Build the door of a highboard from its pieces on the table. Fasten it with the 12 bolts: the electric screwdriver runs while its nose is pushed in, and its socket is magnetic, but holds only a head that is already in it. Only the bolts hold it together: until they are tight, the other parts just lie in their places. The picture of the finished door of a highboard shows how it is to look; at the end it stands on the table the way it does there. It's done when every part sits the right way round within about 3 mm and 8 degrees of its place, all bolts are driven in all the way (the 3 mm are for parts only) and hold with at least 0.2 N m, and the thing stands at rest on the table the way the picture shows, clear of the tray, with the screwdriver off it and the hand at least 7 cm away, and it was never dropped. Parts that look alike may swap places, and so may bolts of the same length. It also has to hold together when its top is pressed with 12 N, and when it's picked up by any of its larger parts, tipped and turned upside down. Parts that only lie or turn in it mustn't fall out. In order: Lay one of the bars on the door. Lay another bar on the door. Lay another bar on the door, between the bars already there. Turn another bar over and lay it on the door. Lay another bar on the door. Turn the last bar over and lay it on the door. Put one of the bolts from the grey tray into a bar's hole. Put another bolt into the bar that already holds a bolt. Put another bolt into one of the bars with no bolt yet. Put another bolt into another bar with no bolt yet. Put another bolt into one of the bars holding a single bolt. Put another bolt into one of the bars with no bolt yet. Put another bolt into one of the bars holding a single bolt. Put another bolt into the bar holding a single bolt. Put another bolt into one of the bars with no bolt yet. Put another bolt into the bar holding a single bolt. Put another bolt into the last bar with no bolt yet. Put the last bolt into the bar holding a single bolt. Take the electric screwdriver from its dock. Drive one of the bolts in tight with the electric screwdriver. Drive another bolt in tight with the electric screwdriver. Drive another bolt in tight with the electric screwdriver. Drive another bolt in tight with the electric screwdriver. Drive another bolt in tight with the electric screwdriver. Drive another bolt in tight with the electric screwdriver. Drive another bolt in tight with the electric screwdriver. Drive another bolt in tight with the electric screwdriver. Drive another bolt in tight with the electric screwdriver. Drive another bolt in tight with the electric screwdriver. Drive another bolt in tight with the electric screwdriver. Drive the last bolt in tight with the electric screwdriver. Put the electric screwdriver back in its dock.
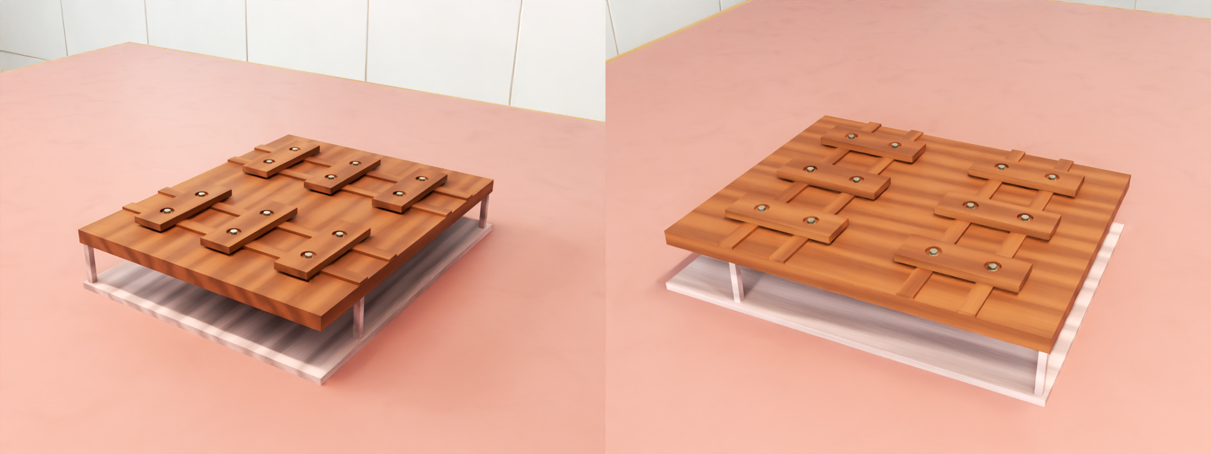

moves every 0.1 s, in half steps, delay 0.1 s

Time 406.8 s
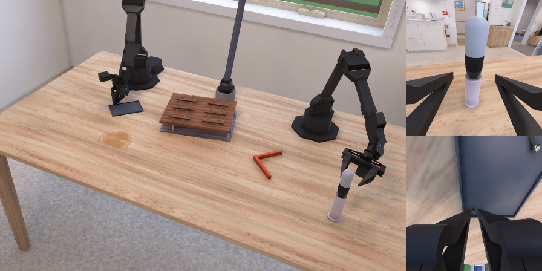C536 R407768671468593481542496410010 L641736512442527423420498560062

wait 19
R496500499
R496504501
R496510501
R495514503
R495514503
hold
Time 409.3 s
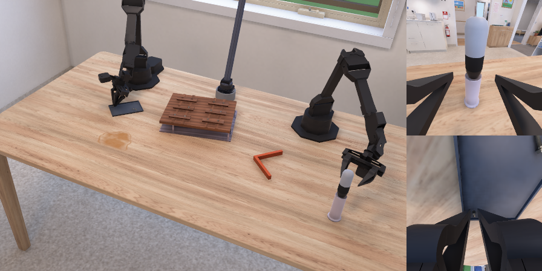C536 R407769672468593481542496409010 L641736512442527423420498560062

hold
hold
R495500503500504500500
hold
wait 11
R495500503500502500490
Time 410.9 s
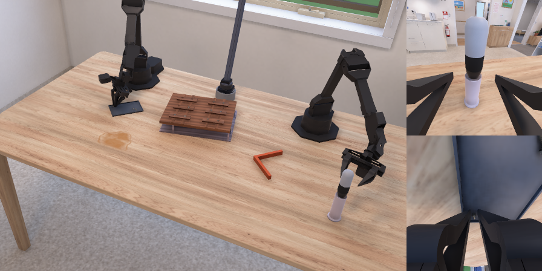C536 R407770672468593481542496410010 L641736512442527423420498560062

hold
hold
R496500501
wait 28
R499492496498502500500
R500482492494500501500
R501474487494500499500
R505466485
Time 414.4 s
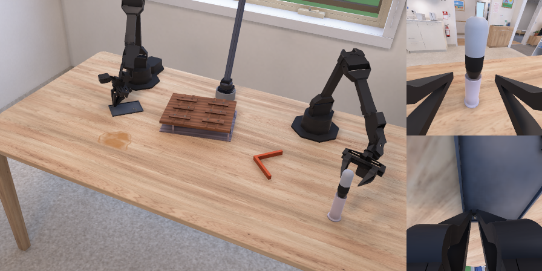C536 R406770672468593481542496409006 L641736512442527423420498560062

R515456474492502492500
R524448462490508484500
R544448447490514474500
R559450440490520463500
R579452431490526455500
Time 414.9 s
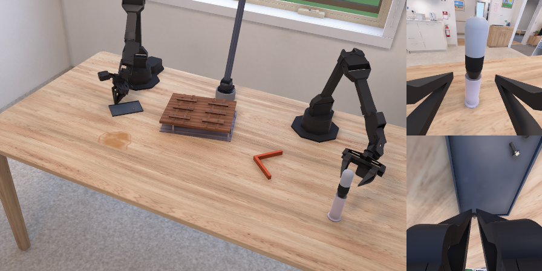C536 R409765669474595481538492408006 L641736512442527423420498560062

R596454426490530447500
R608456425492532444500
R615454428491532442500
R618454433493532442500
R624452438493534440500
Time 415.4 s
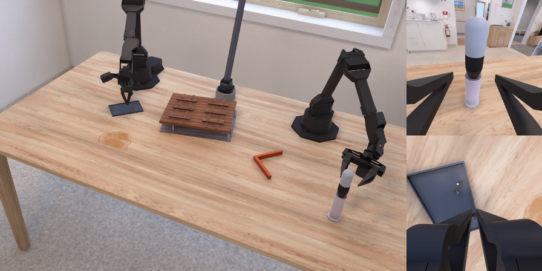C536 R426758658502598480514480403006 L641736512442527423420498560062

R627448445495534438500
R633444452496534437500
R634448465499534439500
R632454475502532442500
R634458485504532442500
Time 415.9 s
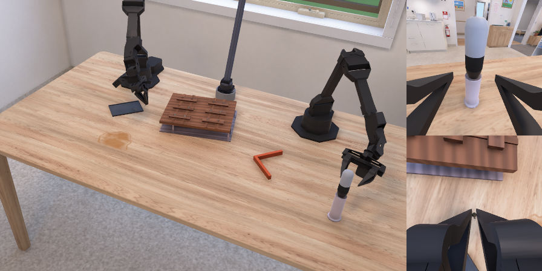C536 R448752650533591476485480403006 L641736512442527423420498560062

R634460493503532440500
R628470503504530444500
R613484510506526452500
R589498513504520464500
R566508512504516472500
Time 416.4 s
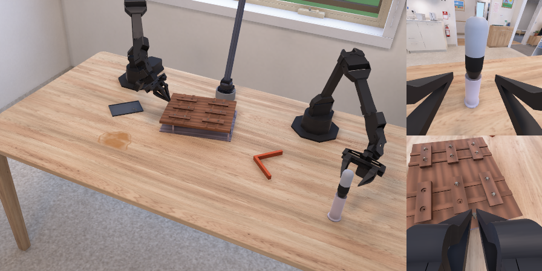C536 R473746648559574468459494409006 L641736512442527423420498560062

R541514511
R524516509
R514512507
R511508504
hold
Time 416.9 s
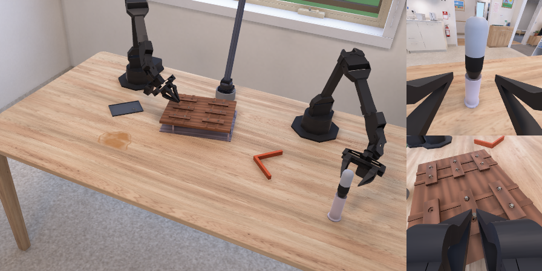C536 R483749651566566465451502413006 L641736512442527423420498560062

hold
R507498503
hold
hold
hold
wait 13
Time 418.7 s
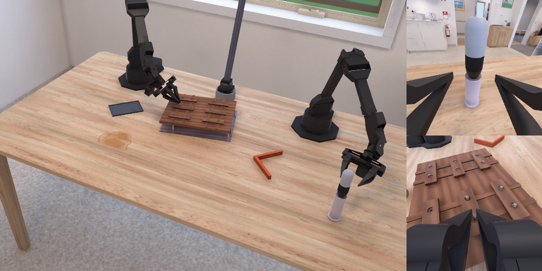C536 R484750651566566465451503413006 L641736512442527423420498560062

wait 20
R504496501
R504500501
R502504502
R502506502
R505504503
R509502504
R507500503
